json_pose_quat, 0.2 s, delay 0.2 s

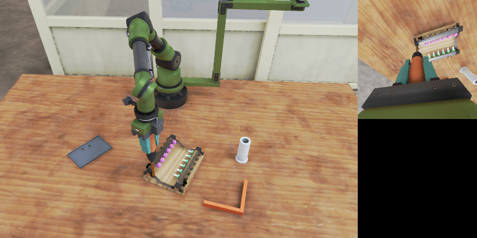R 490 -18 199, 0 0 -100, -87 50 1, 32. Camera 1109 109 884, -74 -4 -68, -6 100 0
{"arm": {"position": [0.490, -0.018, 0.199], "rotation": [0.000, 0.501, -0.866, -0.003], "gripper": 0.032}}

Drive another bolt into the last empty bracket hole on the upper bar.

{"arm": {"position": [0.490, -0.019, 0.195], "rotation": [0.000, 0.501, -0.866, -0.002], "gripper": 0.015}}
